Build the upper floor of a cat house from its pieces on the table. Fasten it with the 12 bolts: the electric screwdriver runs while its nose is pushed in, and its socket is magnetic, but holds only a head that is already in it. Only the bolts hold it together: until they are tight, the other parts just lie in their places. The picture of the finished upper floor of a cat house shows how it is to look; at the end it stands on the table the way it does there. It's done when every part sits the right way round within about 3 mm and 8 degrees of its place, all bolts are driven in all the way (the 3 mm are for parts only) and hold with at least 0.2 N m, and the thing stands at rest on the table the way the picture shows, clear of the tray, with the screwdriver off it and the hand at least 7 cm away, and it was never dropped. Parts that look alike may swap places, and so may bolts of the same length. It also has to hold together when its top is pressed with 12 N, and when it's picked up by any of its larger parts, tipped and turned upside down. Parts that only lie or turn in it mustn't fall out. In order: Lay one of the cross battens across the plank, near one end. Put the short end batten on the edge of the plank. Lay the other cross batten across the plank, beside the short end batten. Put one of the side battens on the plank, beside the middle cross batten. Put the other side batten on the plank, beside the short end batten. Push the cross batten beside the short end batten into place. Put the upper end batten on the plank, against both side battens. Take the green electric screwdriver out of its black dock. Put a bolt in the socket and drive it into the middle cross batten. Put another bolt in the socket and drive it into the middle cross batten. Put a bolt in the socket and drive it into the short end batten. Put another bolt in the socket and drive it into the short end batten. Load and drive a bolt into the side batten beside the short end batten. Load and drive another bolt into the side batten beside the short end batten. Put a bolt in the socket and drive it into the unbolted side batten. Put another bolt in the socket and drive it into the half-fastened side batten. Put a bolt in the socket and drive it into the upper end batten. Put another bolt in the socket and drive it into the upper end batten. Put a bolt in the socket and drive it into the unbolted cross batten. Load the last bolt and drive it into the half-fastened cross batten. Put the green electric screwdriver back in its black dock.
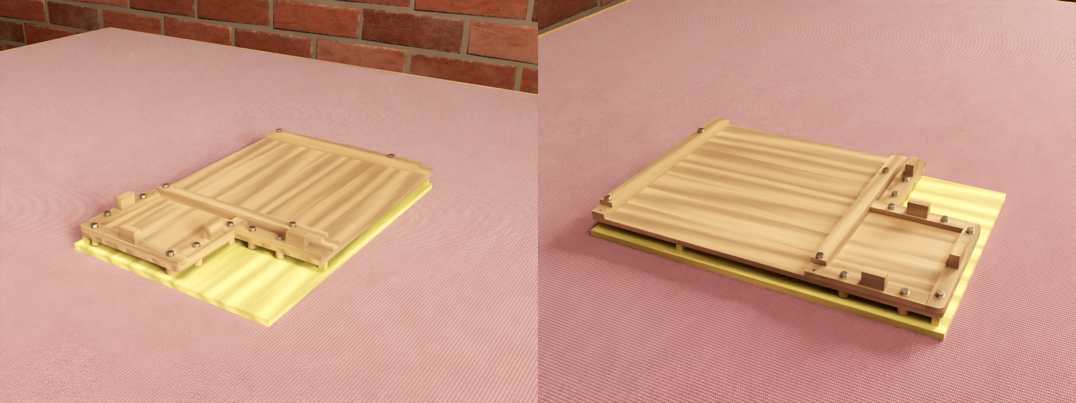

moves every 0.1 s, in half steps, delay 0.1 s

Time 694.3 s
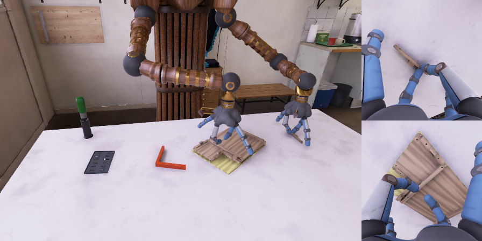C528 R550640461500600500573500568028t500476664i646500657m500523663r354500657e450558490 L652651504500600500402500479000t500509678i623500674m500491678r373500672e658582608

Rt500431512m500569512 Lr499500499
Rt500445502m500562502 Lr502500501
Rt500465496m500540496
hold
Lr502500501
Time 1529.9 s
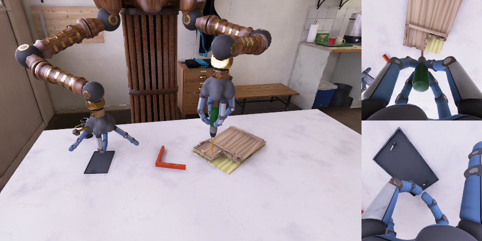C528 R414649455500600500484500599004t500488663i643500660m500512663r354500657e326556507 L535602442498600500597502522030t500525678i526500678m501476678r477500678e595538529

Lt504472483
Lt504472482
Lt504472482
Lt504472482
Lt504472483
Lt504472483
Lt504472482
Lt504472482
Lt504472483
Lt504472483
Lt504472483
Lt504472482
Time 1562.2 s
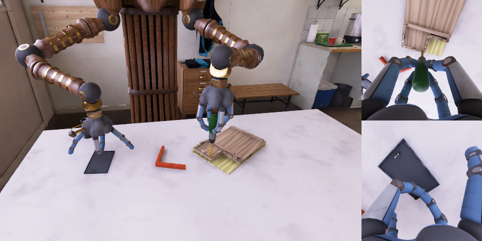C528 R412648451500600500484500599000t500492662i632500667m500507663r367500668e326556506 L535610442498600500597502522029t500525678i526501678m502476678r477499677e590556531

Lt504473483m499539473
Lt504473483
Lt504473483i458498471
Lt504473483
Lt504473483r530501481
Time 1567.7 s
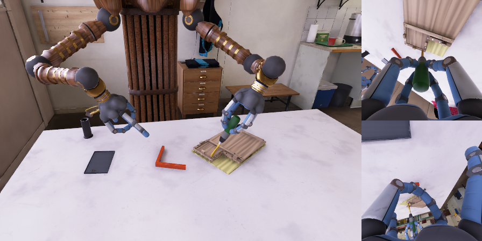C528 R445623460543587523559453566000t500492662i632500667m500507662r367500668e332570509 L553612446452588491585548520030t500525678i525500678m501476678r476500678e601572554

R533486511540546484500 L477436507t504472483e506472483
R533488511542544483500 L463424514t504472482
R535486510547544485500e517544524 L452412523t504472482
R537486512553542484500 L443418528502502500500t504472482r531500480
R538488516555538484500 L438430527502502498500t504472483m500539472
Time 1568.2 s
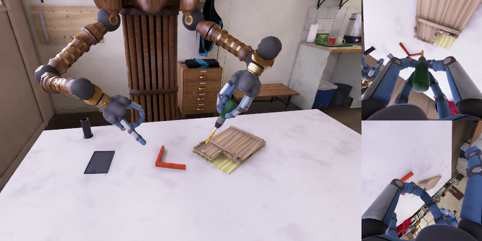C528 R457618463570565530568427502000t500492662i632500667m500507663r367500668e335583516 L546593449453588490585548520030t500525678i525500678m501476678r476500678e603566552

R538486516555536486500e519544526 L433442527504502496500t504472483e495470470
R538482514557536486500 L427448530505502493500t504472483i458499471
R537482512559532486500e521544530 L421450533505502489500t504472483
R537484512559528484500 L419450533505502489500t504472483
R540484514561526483500e529542529 L417446531505500489500t504472483e483442450
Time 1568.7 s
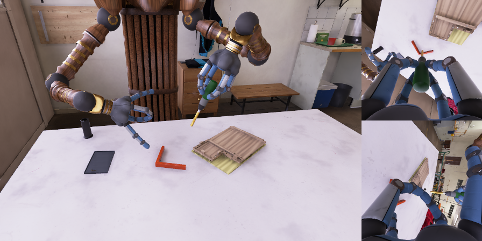C528 R469613466587538531549436441000t500492662i632500667m500507663r367500668e340595524 L526577457459591494589541521030t500525678i525500678m500476678r476500678e602557544

R540486514563522485500 L417444531505500487500t504472483e489412451
R538486514563518483500 L419448533503500488500t504472483e483418452
R538486516561518483500 L421452531501500490500t504472483
R534484513553516486500 L427456530501500490500t504472483
R527480511539510490500 L433458529501500490500t504472483e467440457
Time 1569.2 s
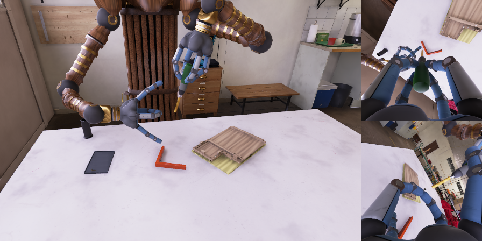C528 R480608469597507525526480406000t500492662i632500667m500507663r367500668e347607534 L504564466470595496593530522029t500525678i525500678m500476678r476500678e597539531

R519482508523506493500 L448468524499500494500t504472483e479436472
R511484507512504495500 L467478516500500496500t504472483e488448485
R507486505506504497500e502500500 L487488509t504472483
R504490504 Lt504472483e498492498
Re499502494 Lt504472483
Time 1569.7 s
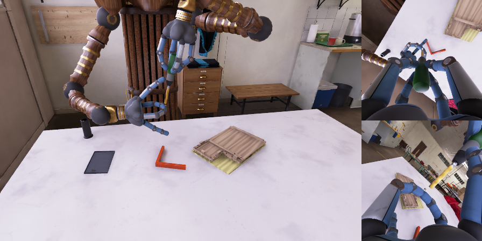C528 R485603471598496519519500402000t500492662i632500667m500507663r368500668e350610538 L492557471477597496595523523029t500525678i525500678m500476678r476500678e591525524

R500496504 Lt504472483
Lt504472483i459500472
Lt504472483
Lt504472482i459500471
Lt504472482
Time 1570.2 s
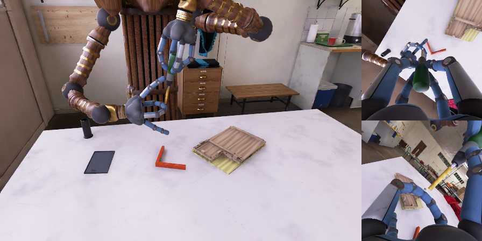C528 R485602471598496519519500402000t500492662i632500667m500507663r367500668e350610538 L492557470477597496594524523029t500525678i525500678m500476678r476500678e591525524

Lt504472482
Lt504472482r532499479
Lt504472482
Lt504472483i459499472
Lt504472482
Lt504472483
Lt504472482
Lt504472482
Lt504472482
Lt504472482
Lt504472482
Lt504472482
Lt504472482
Lt504472482
Lt504472482
Lt504472482
Lt504472482
Lt504472483
Lt504472483
Lt504472482
Lt504472482
Lt504472483
Lt504472483
Lt504472483
Lt504472483
Lt504472483
Lt504472483r532500479
Lt504472483
Lt504472483
Lt504472483
Lt504472483
Lt504472483
Lt504472483
Lt504472483
Lt504472483
Lt504472483
Lt504472483
Lt504472483
Lt504472483
Lt504472483
Lt504472483
Lt504472483
Lt504472483
Lt504472483
Lt504472483
Lt504472483
Lt504472482
Lt504472482
Lt504472482
Lt504472482
Lt504472482
Lt504472482
Lt504472482
Lt504472482
Lt504472482r533499478
Lt504472482
Lt504472482
Lt504472482
R498498498 Lt504472482
R495496494498500502500 Lt504472482
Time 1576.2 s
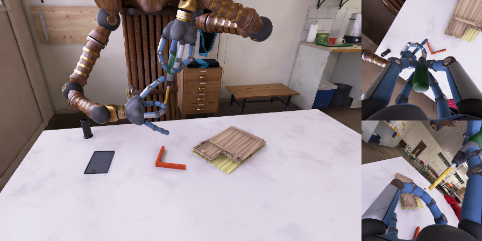C528 R485602471598496519519500402000t500492662i632500667m500507663r367500668e350610538 L492557470477597496594524523029t500525678i525500678m501476678r476500678e592525524

R495494492498500504500 Lt504472482
R495492492 Lt504472482
R498492498500500502500 Lt504472482
R498492502 Lt504472482
R500494502 Lt504472482
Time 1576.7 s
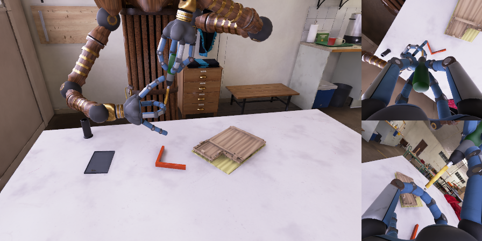C528 R484601469598499519519500402000t500492662i632500667m500507663r367500668e348608536 L492557470477597496594524523029t500525678i525500678m501476678r476500678e592525524

R500494502 Lt504472482
R500494502 Lt504472482r533500478
L500496502502494500500t504472483i460499473
R502496502 L500496502506470501500t504472482e500492500
L500496504510442503500t504472482i459499472
